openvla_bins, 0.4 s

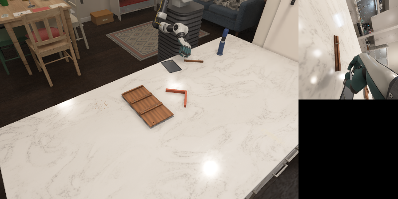R 250 -311 1531, -27 94 23, 67 35 -65, 1, tips 18 35 106, 18 59 108, 6 43 74, -9 40 66, -21 39 60. Base. Camera 832, -1 -74 -67

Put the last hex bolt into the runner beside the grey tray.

99 128 131 153 179 134 3 128 128 128 128 128 128 128 128 128 128 128 128 128 128 128 128 128 128
